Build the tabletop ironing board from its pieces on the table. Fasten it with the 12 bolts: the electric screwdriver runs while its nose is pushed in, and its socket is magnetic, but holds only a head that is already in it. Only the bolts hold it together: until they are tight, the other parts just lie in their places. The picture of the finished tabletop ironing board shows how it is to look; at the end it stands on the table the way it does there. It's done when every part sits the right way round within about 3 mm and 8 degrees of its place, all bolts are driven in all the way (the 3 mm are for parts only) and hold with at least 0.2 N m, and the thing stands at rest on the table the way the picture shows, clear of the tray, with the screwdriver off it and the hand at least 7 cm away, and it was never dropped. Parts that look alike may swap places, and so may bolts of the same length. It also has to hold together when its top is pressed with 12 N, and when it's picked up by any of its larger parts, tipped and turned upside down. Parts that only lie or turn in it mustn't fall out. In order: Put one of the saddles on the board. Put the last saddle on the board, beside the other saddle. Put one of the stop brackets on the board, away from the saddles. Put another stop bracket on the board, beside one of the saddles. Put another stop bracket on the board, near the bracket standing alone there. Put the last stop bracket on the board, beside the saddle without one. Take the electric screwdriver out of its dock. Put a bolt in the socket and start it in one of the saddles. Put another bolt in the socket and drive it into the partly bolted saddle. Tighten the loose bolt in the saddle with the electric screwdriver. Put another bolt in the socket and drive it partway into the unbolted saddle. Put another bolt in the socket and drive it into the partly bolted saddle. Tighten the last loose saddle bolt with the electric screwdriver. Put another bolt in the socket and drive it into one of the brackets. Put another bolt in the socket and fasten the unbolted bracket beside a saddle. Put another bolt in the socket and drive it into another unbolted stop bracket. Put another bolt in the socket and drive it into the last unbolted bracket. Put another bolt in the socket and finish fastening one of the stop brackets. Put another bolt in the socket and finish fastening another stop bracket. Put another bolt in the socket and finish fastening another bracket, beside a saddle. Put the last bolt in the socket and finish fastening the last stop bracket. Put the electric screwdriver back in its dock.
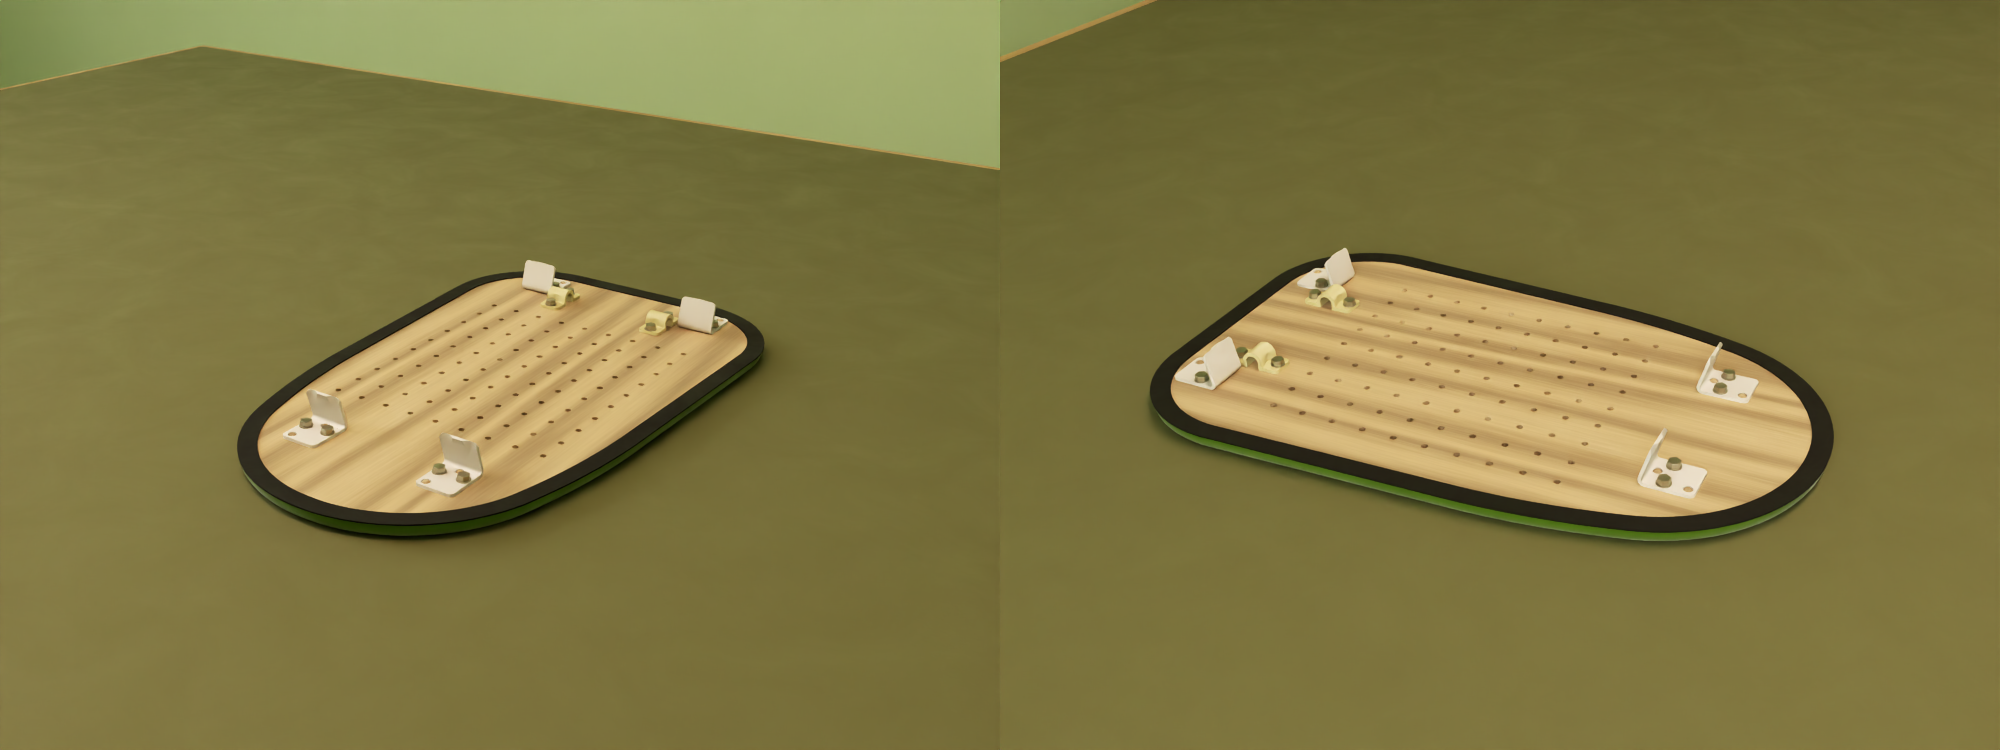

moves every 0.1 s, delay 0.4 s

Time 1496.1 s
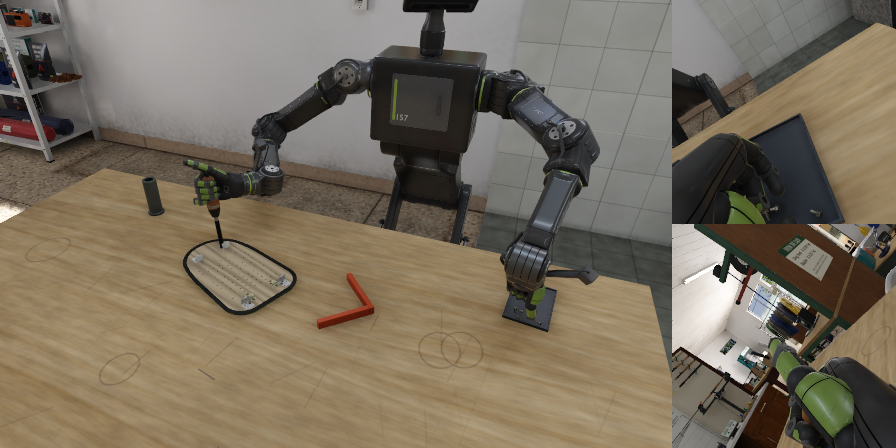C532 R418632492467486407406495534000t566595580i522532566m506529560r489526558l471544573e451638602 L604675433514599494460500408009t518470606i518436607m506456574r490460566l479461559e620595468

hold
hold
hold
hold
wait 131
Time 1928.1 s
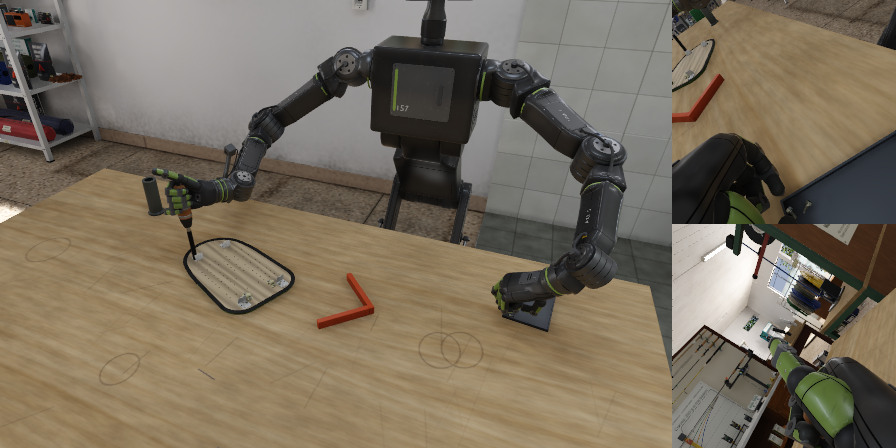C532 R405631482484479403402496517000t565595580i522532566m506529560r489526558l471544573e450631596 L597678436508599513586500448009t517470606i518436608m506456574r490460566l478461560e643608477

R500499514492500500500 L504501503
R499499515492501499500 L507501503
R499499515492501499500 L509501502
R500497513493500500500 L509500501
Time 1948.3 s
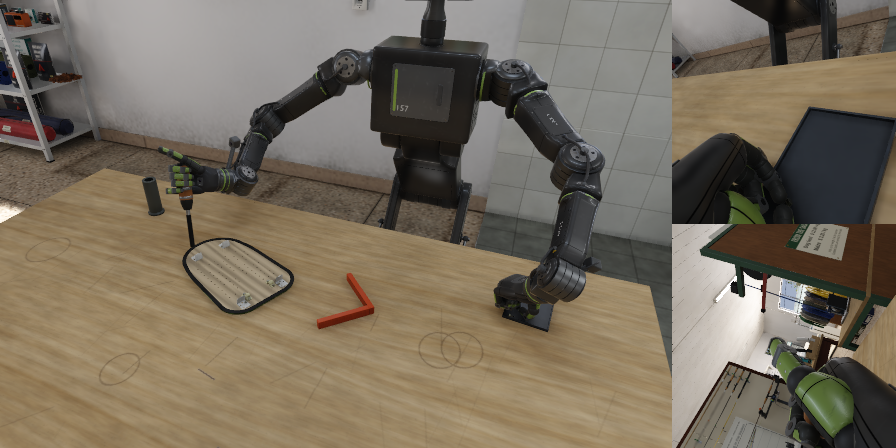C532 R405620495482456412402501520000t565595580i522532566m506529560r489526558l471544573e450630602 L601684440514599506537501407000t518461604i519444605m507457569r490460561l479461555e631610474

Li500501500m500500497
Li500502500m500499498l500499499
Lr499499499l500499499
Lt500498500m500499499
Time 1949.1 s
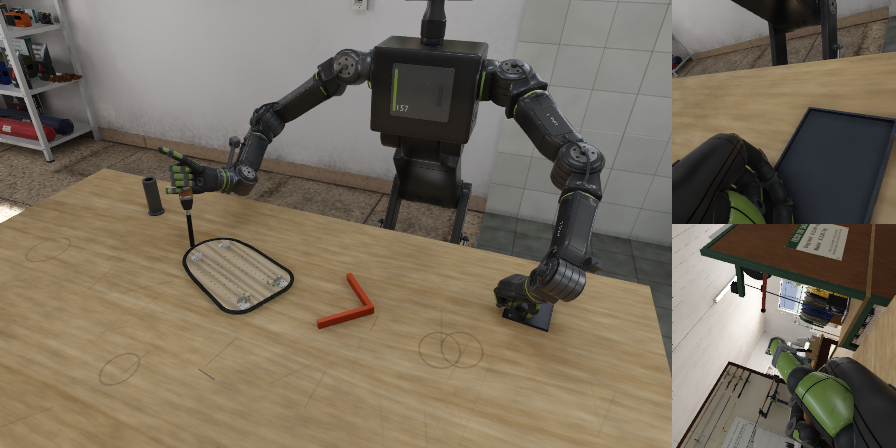C532 R405620495482456412402501520000t565595580i522532566m506529560r489526558l471544573e450630602 L601684440514599506537501407000t518460604i519446606m507456563r490459557l478458551e631610474

L501498500t500499500
L502496500i500501500m500500501r500500501l500501501
L502492501t500499500m500500502r500501502
L501488502m500500503r500501503l501501502
L500486502m500500503l501501502
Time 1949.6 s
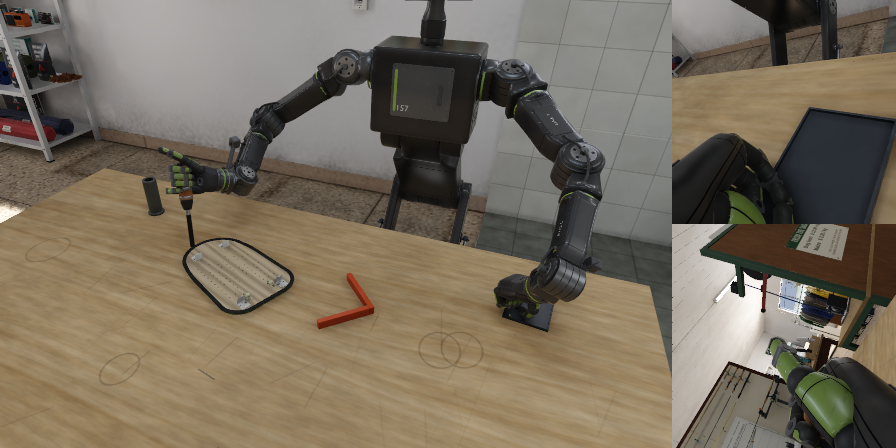C532 R405620495482456412402501520000t565595580i522532566m506529560r489526558l471544573e450630602 L601683440514599506537501407000t518460605i519446606m507455563r490457556l478458551e631610474

L499487501m500501503
L499492500r500500501l500500501
hold
hold
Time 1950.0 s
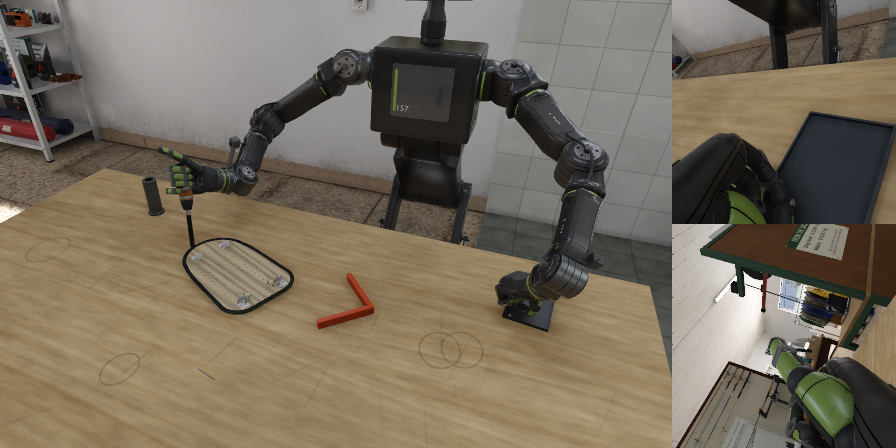C532 R405620495482456412402501520000t565595580i522532566m506529560r489526558l471544573e450630602 L602680440514599506537500407000t518460605i519446607m507456565r490458558l478459553e633608474

L501499501
hold
hold
hold
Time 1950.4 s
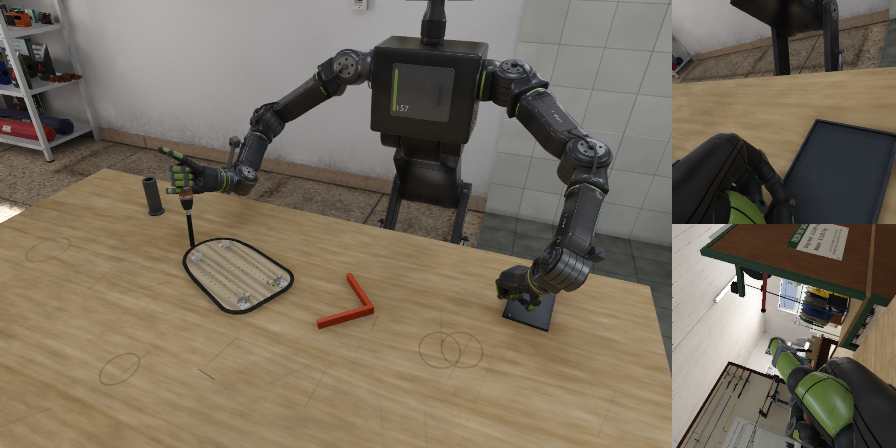C532 R405620495482456412402501520000t565595580i522532566m506529560r489526558l471544573e450630602 L601678440514599506537501407000t518460605i519446607m507457567r490458560l478460554e633607473

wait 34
R508496500500499500500 L495497504502497501500
R519495499501498500500 L487495508504492502500
R531494498501497501500 L477493512507486503500
R541493497502495502500 L469490516510481503500
R548490496502495502500e502502502 L464488520513477503500
R552488495502495502500 L462487521515476503500
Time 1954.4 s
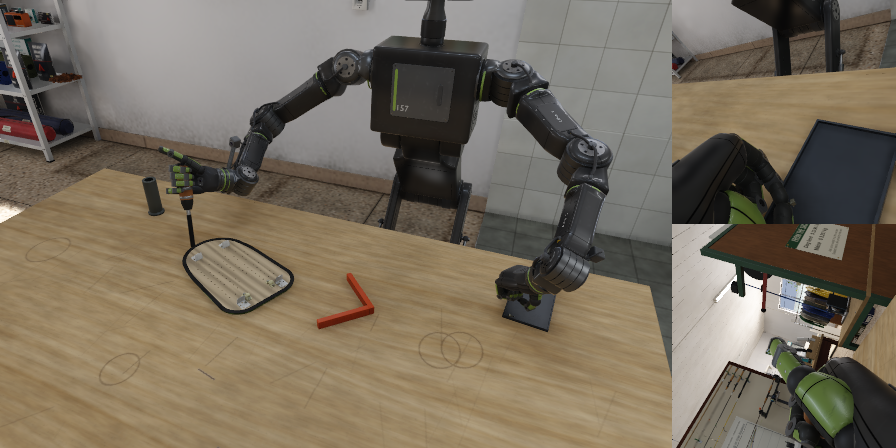C532 R407620495483456412402501519000t565595580i522532566m506529560r489526558l471544573e450630603 L599677441513599509540503408000t518460605i519446607m507457567r490458560l478460554e633608474

R554486495502494502500 L463487520518475502500
R555487497502494502500 L463488520521475502500
R554487497501494502500e506510493 L464488519524475500500
R551487495500495503500 L464488517526476499500
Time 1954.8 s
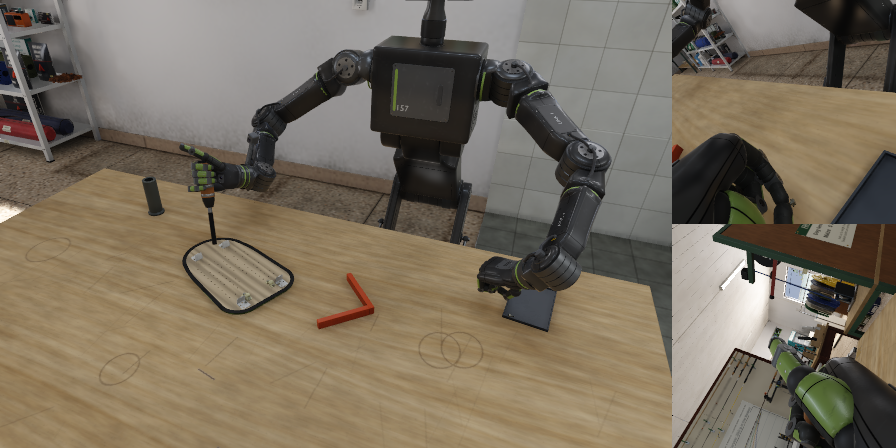C532 R425617492489458410401498513000t565595580i522532566m506529560r489526558l471544573e451631604 L585673449504596527564518426000t518460605i519446607m507457567r490458560l478460554e634611475

R549488493500495503500 L464488517528477498500e499512505
R548489493500494502500 L464488518530478497500
R549489493500494502500 L465487518531479496500
R550490494500494503500 L466485518532480496500
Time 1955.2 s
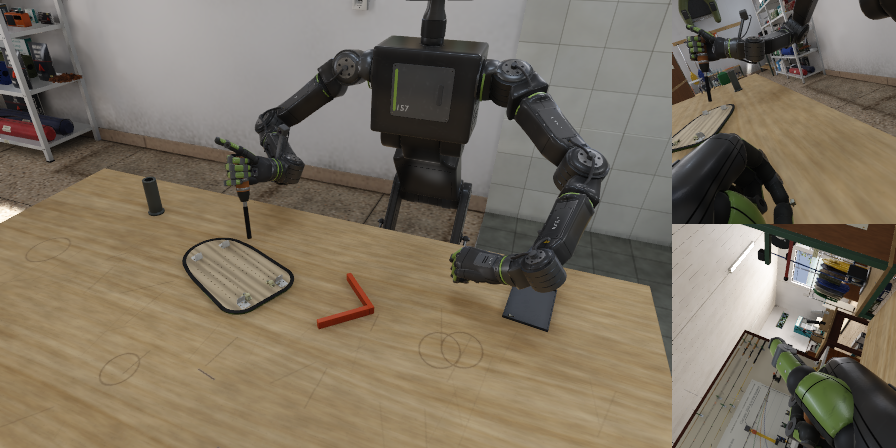C532 R448612490498460408400496505000t565595580i522532566m506529560r489526558l471544573e455636601 L569667458490583555586536462000t518460605i519446607m507457567r490458560l478460554e634616477

R551490494499495503500e517516478 L470486517532482495500
R551490493499495502500 L473487516531484495500
R551488493499495502500 L478490513525487496500
R552488496498494502500 L484494509518491497500
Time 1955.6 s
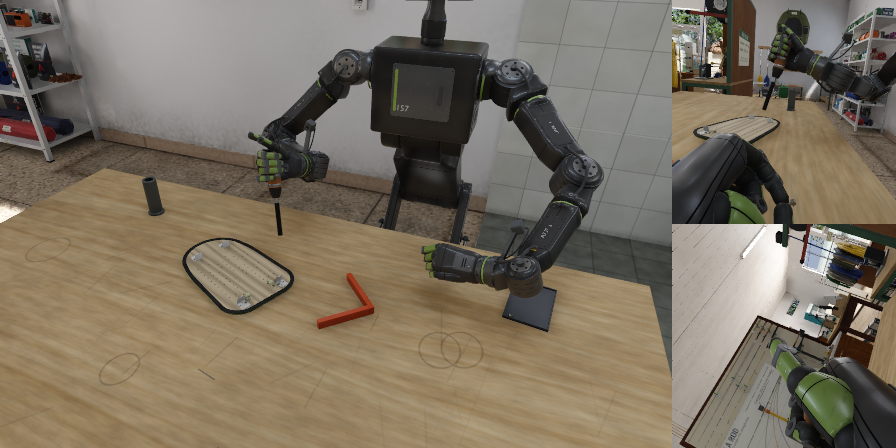C532 R469608486506460408400492497000t565595580i522532566m506529560r489526558l471544573e461644594 L553661467473553580593536508000t518460605i519446607m507457567r490458560l478460554e635622480

R552486500498494503500 L491497505510495499500
R550485502498495503500e523510478 L497498503
R548482504497495502500 L500498501500499500500
R546480507497494502500
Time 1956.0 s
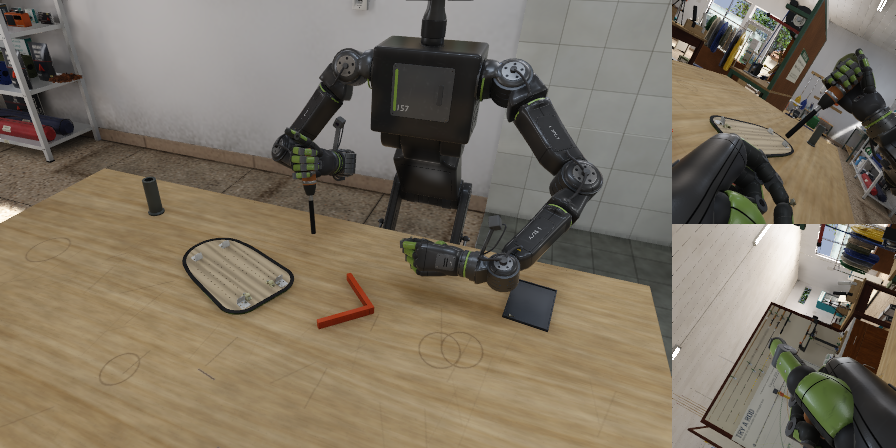C532 R492604482514459410401489490000t565595580i522532566m506529560r489526558l471544573e471651583 L541655473457521588590519539000t518460605i519446607m507457567r490458560l478460554e638626483

R545478509497494502500
R544476511497495502500
R543476511497495502500
R542477510497495502500e526501478
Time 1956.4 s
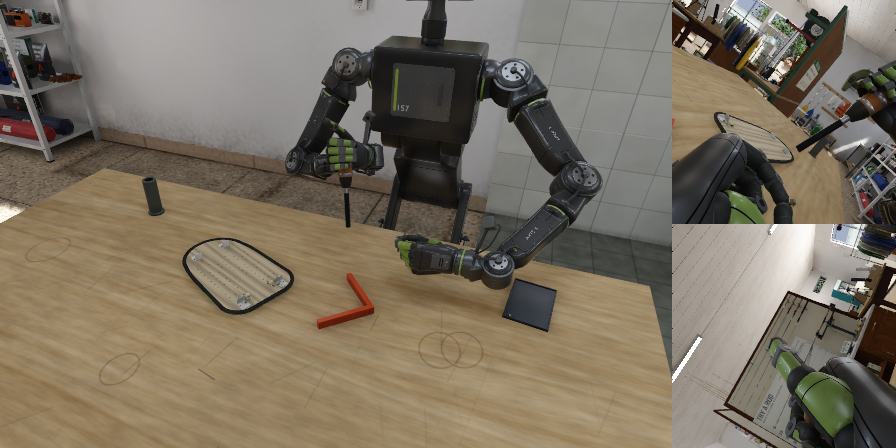C532 R514598482522456413403485483000t565595580i522532566m506529560r489526558l471544573e482655574 L540654474455516588589516543000t518460605i519446607m507457567r490458560l478460554e638626483

R535481508497496502500
R524487507498497502500
R513493505
hold
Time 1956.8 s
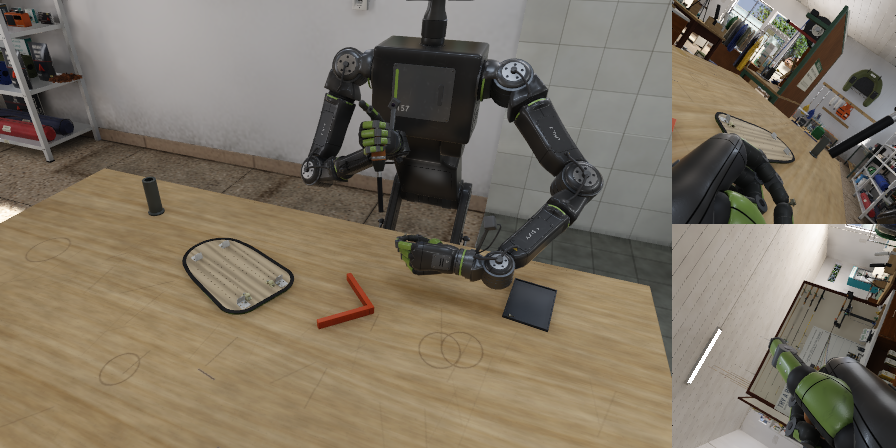C532 R533588486529454416404482477000t565595580i522532566m506529560r489526558l471544573e494657565 L540654474455516588589516543000t518460605i519446607m507457567r490458560l478460554e639626483

R500499502500499500500
hold
hold
hold
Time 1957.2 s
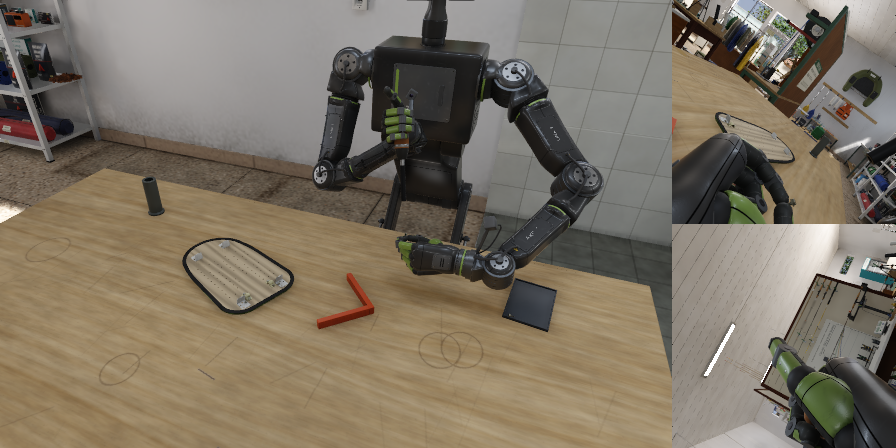C532 R543583488533452418406480474000t565595580i522532566m506529560r489526558l471544573e499657562 L540654474455516588589516543000t518460605i519446607m507457567r490458560l478460554e638626483

hold
hold
hold
hold
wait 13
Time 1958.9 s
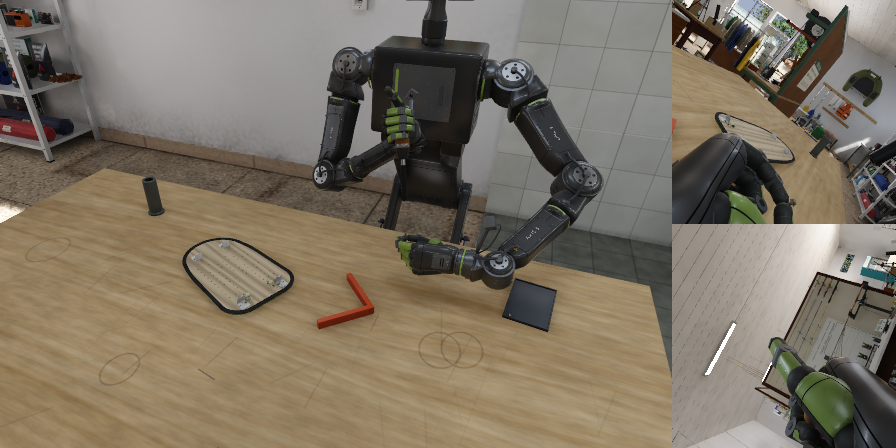C532 R543584488533452419406480473000t565595580i522532566m506529560r489526558l471544573e498657562 L540654474455516588589516543000t518460605i519446607m507457567r490458560l478460554e638626483

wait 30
R499500501 L499499502500499501500
R500507497 L499499502499493503500
R500516493 L499499503499487507500
R501524490 L500499503499480511500
R501526490 L499500503498476513500
R500520493 L499501503498479511500
R499513497 L498500503499485508500
R499507499 L498499502500492504500
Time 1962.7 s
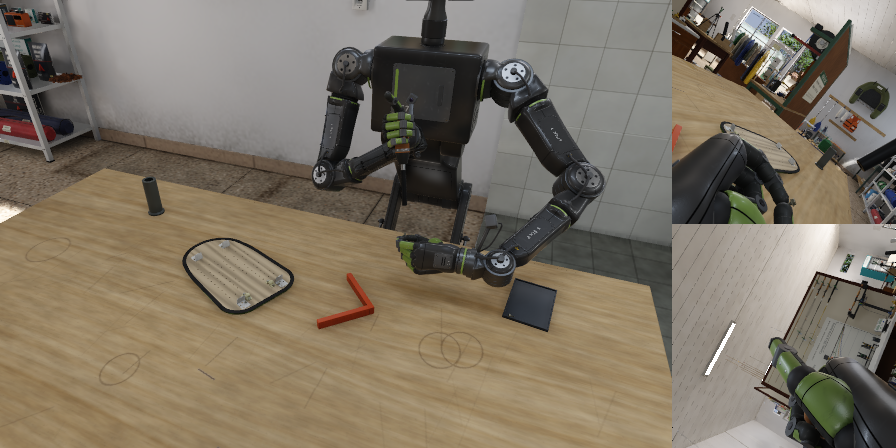C532 R543589485533452419406480473000t565595580i522532566m506529560r489526558l471544573e497658564 L539654474442513581581523554000t518460605i519446607m507457567r490458560l478460554e645631489

R499504499
hold
hold
hold
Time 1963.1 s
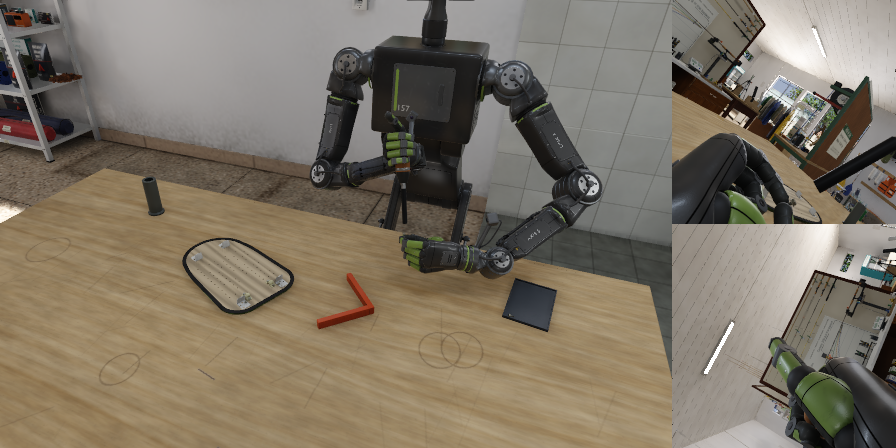C532 R543597482533452419406480473000t565595580i522532566m506529560r489526558l471544573e496658566 L538654474422504562559534573000t518459605i519446607m507457567r490458560l478460554e649639499

hold
hold
hold
hold
hold
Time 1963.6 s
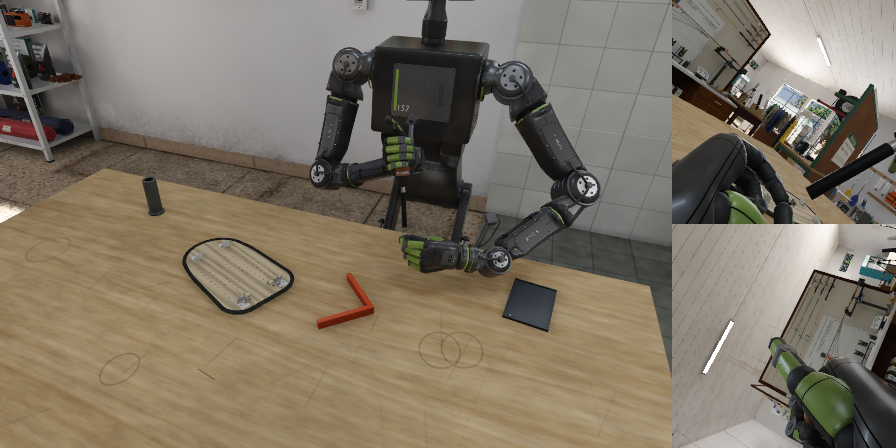C532 R543598482533452419406480473000t565595580i522532566m506529560r489526558l471544573e496658566 L538654474421504561559534574000t518459605i519446607m507457567r490458560l478460554e649639499

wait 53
R498499501
R498500501
R498502500e496498498
R499503499
R499503498
R500503499
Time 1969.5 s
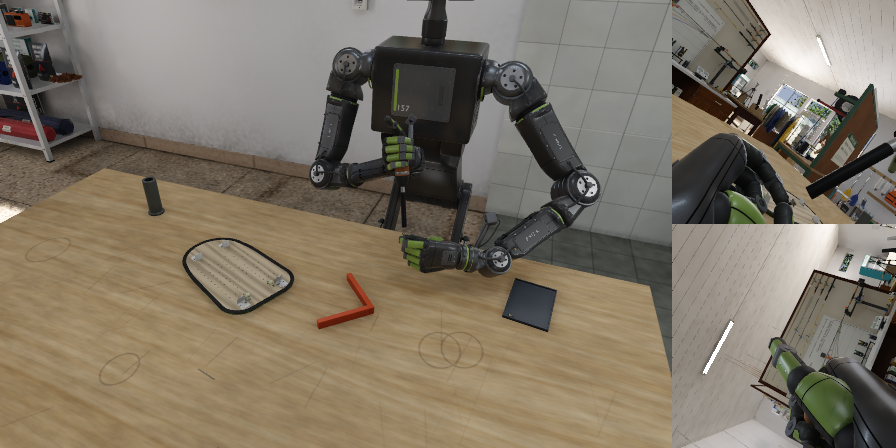C532 R543598482533452419406480473000t565595580i522532566m506529560r489526558l471544573e496658566 L538654474421504561559534574000t518459605i519446607m507457567r490458560l478460554e649639499

hold
hold
hold
hold
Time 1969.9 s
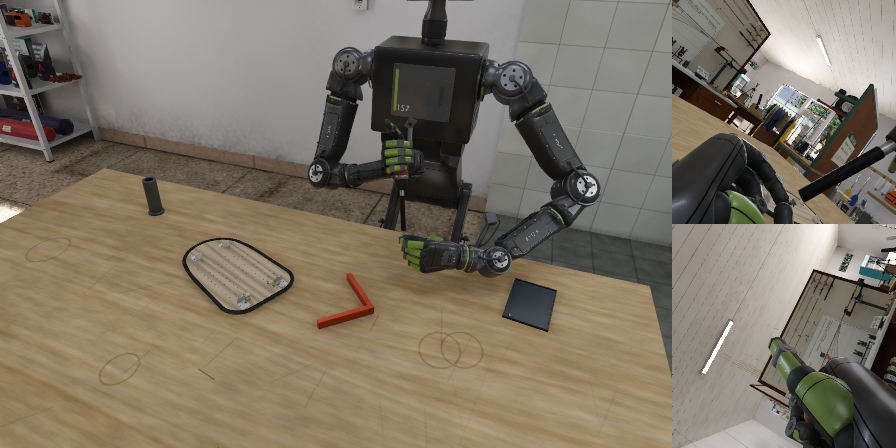C532 R542600481533452419406480473000t565595580i522532566m506529560r489526558l471544573e495658566 L538654474421504561559534574000t518459605i519446607m507457567r490458560l478460554e649639499

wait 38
R500500500
R500503500
R499503500
hold
hold
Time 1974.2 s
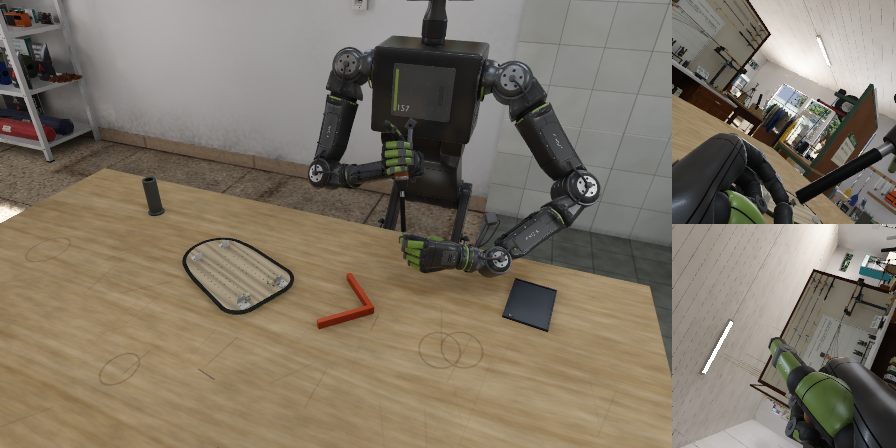C532 R542600481533452419406480473000t565595580i522532566m506529560r489526558l471544573e495658566 L538654474421504561559534574000t518459605i519446607m507457567r490458560l478460554e649639499

hold
hold
hold
hold
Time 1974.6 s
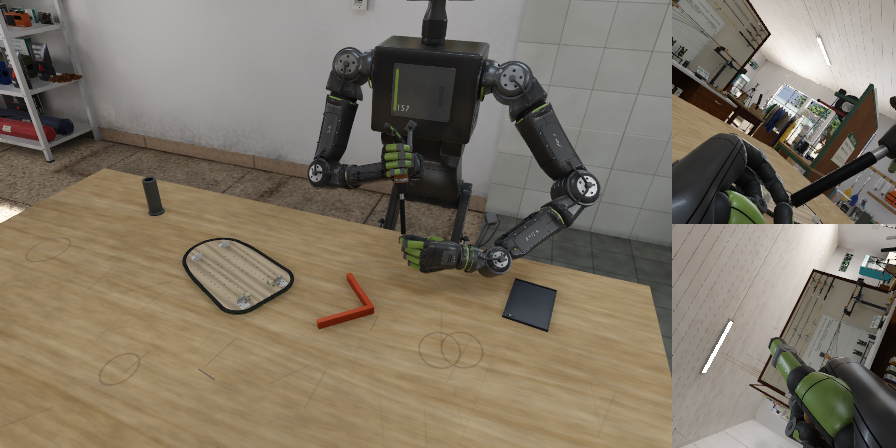C532 R542602480533452419406480473000t565595580i522532566m506529560r489526558l471544573e494658566 L538654474421504561559534574000t518460605i519446607m507457567r490458560l478460554e649639499

hold
hold
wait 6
L500499501
R500498501 L500500500
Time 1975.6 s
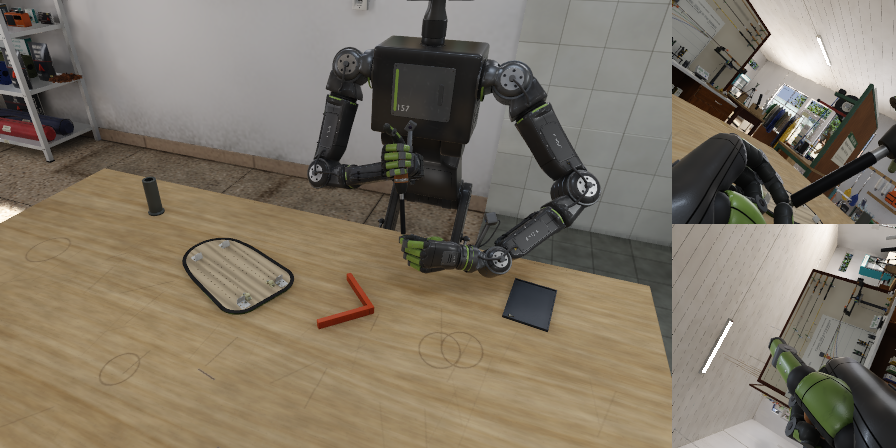C532 R542602480533452419406480473000t565595580i522532566m506529560r489526558l471544573e494658566 L538654474421504561559534574000t518460605i519446607m507457567r490458560l478460554e649639499

L500502500
L500503500
L500504499
L500504498
L499504498
hold
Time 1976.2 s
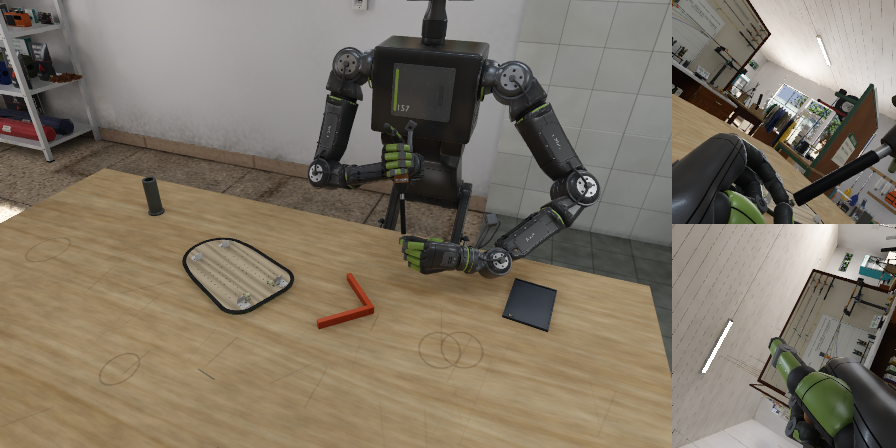C532 R542602480533452419406480473000t565595580i522532566m506529560r489526558l471544573e495658566 L538655473421504561559534574000t518460605i519446607m507457567r490458560l478460554e648639499

hold
hold
L500499501
hold
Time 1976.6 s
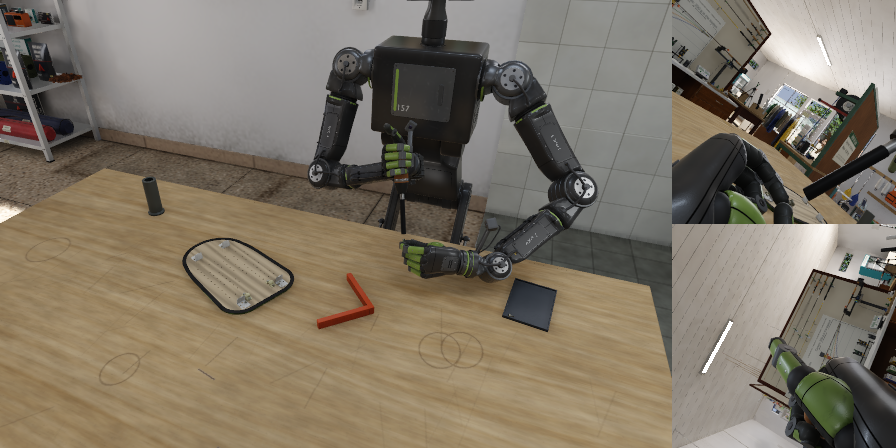C532 R542601480533452419406480473000t565595580i522532566m506529560r489526558l471544573e495658566 L538657472421504561559534574000t518460605i519446607m507457567r490458560l478460554e647640499

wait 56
R499499501
R499500500
R499502500
R500504499
R500505499
R500502500
R500500501
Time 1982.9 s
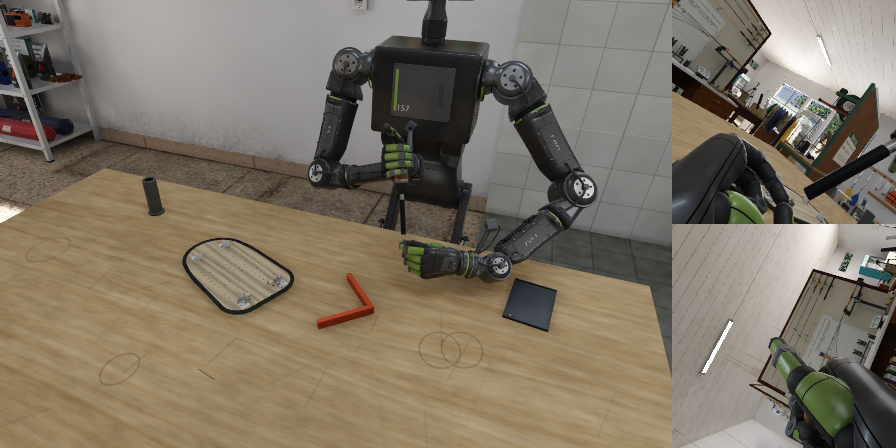C532 R542602480533452419406480473000t565595580i522532566m506529560r489526558l471544573e494658566 L538657472421504561559534574000t518460605i519446607m507457567r490458560l478460554e647640499

R500499501
hold
hold
hold
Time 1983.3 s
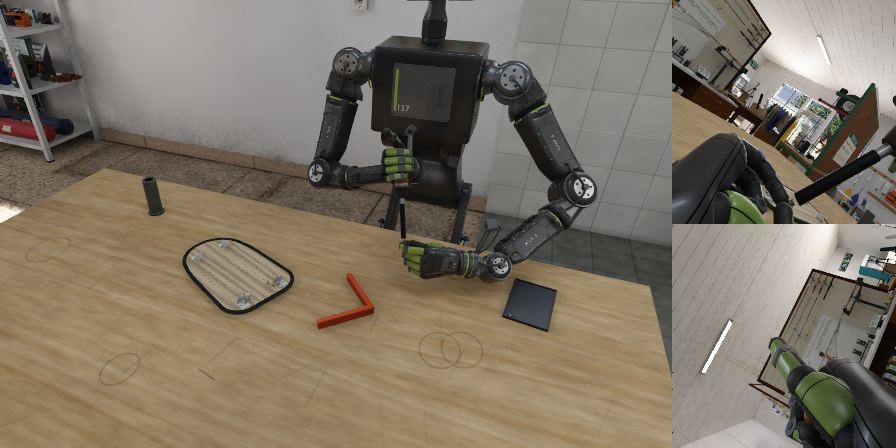C532 R542604479533452419406480473000t565595580i522532566m506529560r489526558l471544573e495658566 L538657472421504561559534574000t518460605i519446607m507457567r490458560l478460554e647640499

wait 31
R499501501
R499503500
R499502500
hold
R499499501
hold
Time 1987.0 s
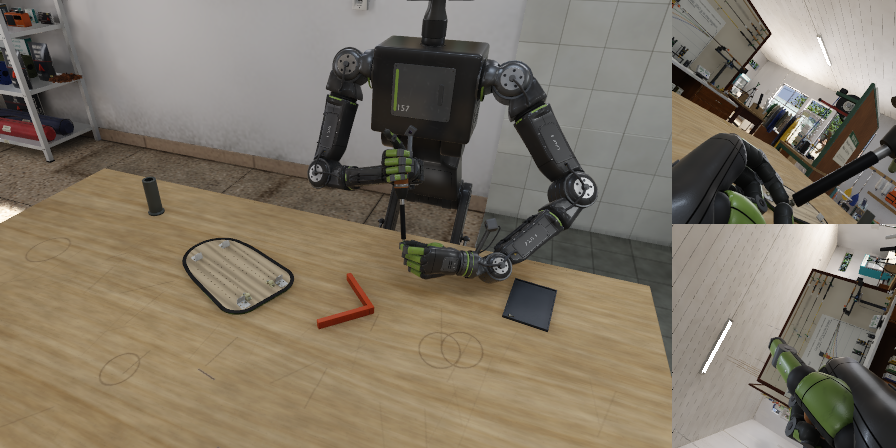C532 R542605479533452419406480473000t565595580i522532566m506529560r489526558l471544573e494658566 L538657472421504561559534574000t518460605i519446607m507457567r490458560l478460554e647640499

hold
R499499501500500501500
hold
hold
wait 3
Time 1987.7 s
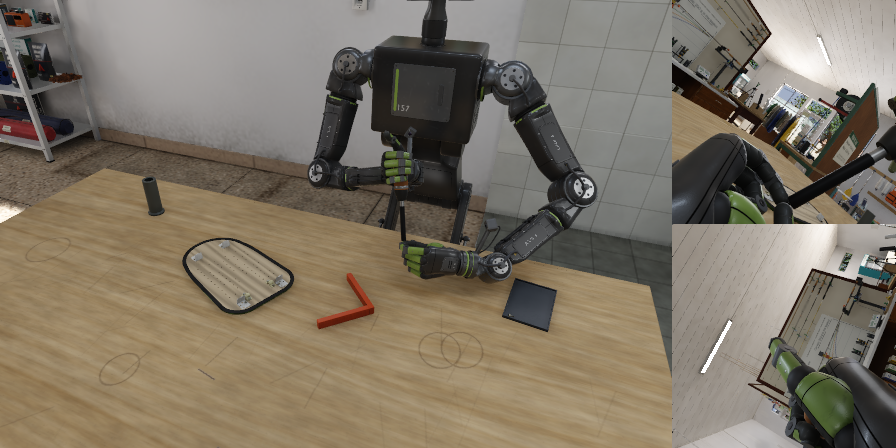C532 R542605479533452419406480473000t565595580i522532566m506529560r489526558l471544573e494658566 L538657472421504561559534574000t518460605i519446607m507457567r490458560l478460554e647640499

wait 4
L500498502499498502500
L500498502499492505500
L500498503499489506500
R500499502 L500498503499490504500
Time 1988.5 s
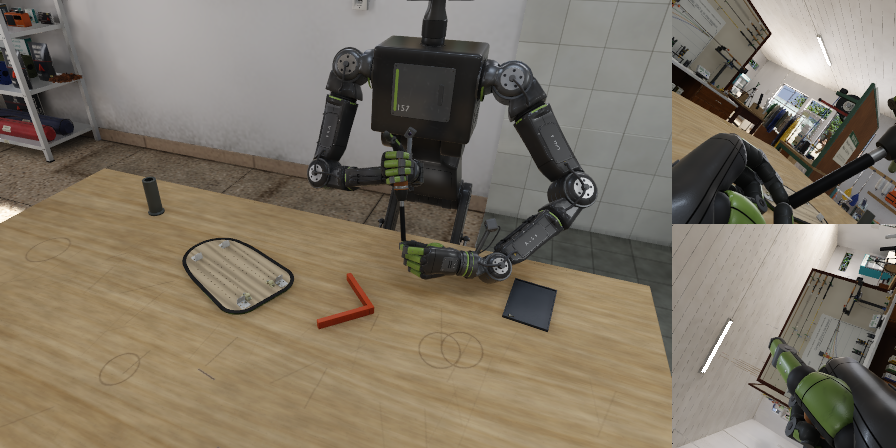C532 R542605479533452419406480473000t565595580i522532566m506529560r489526558l471544573e494658566 L538657472421504561559534574000t518460605i519446607m507457567r490458560l478460554e647640499

L499498502500497501500
L499498501501507497500
L499498500501514494500
L499497500501516492500
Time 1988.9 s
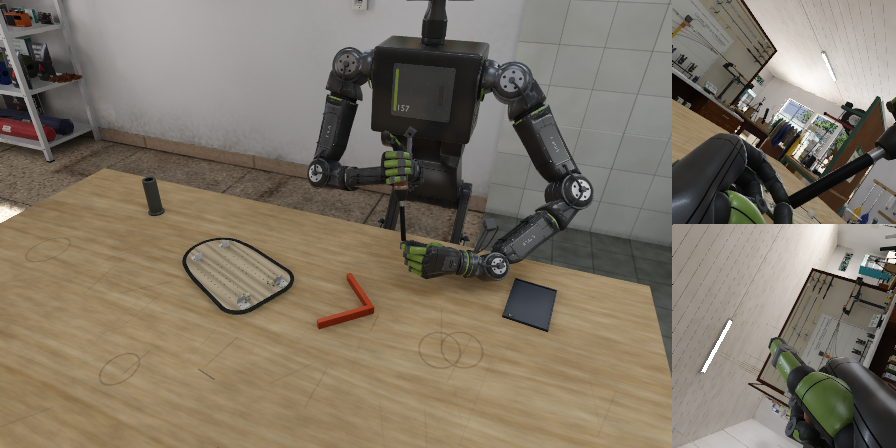C532 R542605479533452419406480473000t565595580i522532566m506529560r489526558l471544573e494658566 L538657472415499552548538579000t518459605i519446607m507457567r490458560l478460554e648644506

R499499501 L499497501501515492500
L499497501501512493500
L499499501501508496500
L500501500500504498500
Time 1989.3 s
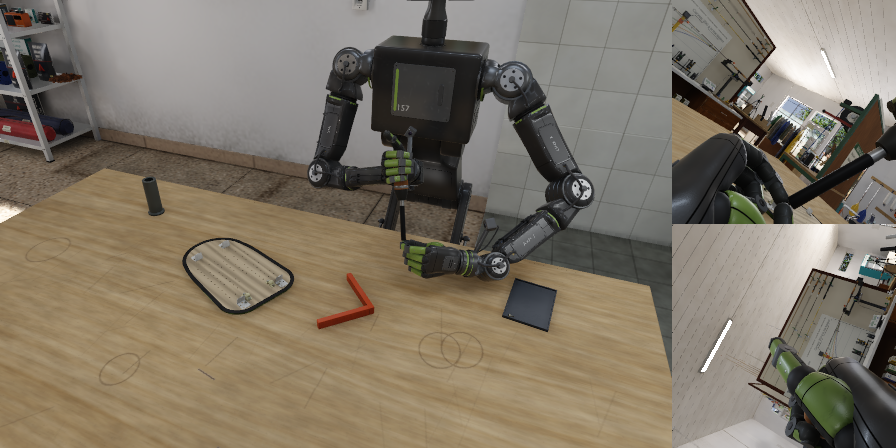C532 R542605479533453419406479473000t565595580i522532566m506529560r489526558l471544573e494658566 L538657473421503561559534573000t518460605i519446607m507457567r490458560l478460554e647639498

L501502499499499500500
L501504499499493502500
L501505499499490504500
L501506499499490505500i500501500
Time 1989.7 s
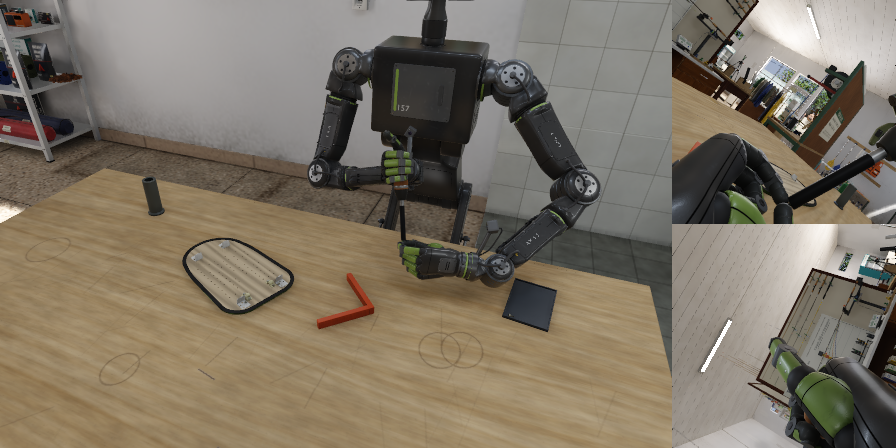C532 R542605479533453419406480473000t565595580i522532566m506529560r489526558l471544573e494658566 L538657473432507573572528564000t517460605i519446607m507457567r490458560l478460554e644635492

L500505499499492504500
L499497501500502499500
hold
hold
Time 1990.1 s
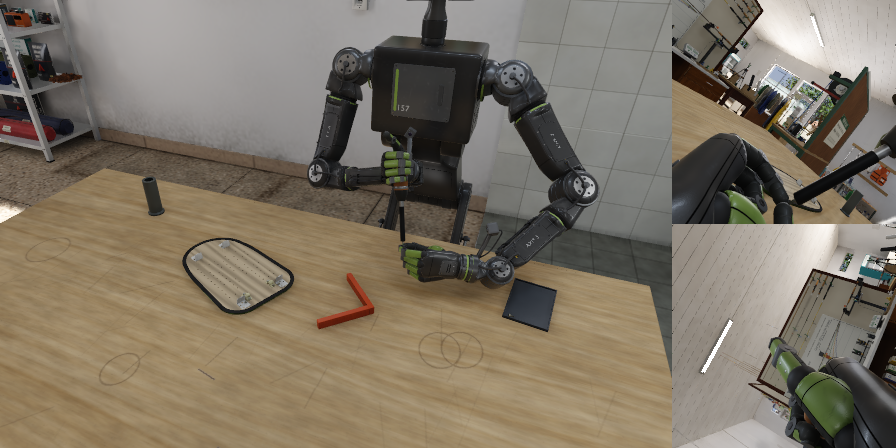C532 R542605479534452419406479473000t565595580i522532566m506529560r489526558l471544573e494658566 L539659471425505566564532570000t518459605i519446607m507457567r490458560l478460554e645639497

L500500502
hold
hold
hold
